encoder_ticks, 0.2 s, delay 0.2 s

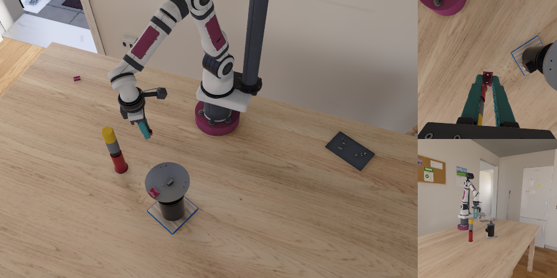R joints 26 11 111 -20 77 13, 285 -129 218, -9 7 -99, 87 49 -5, 17. Camera 844 283 1118, -54 -20 -82, -34 94 -1
2338,2170,3307,1820,2921,2196,17

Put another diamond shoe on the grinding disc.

2165,2195,3221,1813,2922,2303,0
